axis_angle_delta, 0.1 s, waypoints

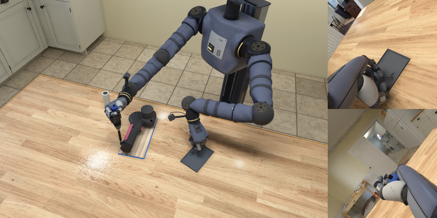R 772 174 270, 17 98 3, 98 -18 8, 0, tips 37 65 103, 20 37 70, 6 36 70, -9 32 68, -22 30 67. L 468 312 28, -1 -1 -100, -11 -99 1, 6, tips 18 -32 106, 18 -62 108, 6 -43 74, -10 -40 66, -21 -39 60. Base. Camera 992 856 1016, -38 -60 -70, -84 53 0

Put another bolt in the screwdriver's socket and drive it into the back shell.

right position: 0.3 0.0 0.0; rotation: 0.24 0.71 0.66 0.2; thumb: -0.3 1.0 -0.6; index: 0.0 0.6 -1.6; middle: 0.0 0.8 -1.7; ring: 0.0 1.0 -2.2; little: 0.0 0.8 -2.1
left position: 0.0 0.0 0.1; gripper: 0.6; thumb: 0.0 0.0 0.0; index: 0.0 0.0 0.0; middle: 0.0 0.0 0.0; ring: 0.0 0.0 0.0; little: 0.0 0.0 0.0
base: 0.0 0.0 0.0
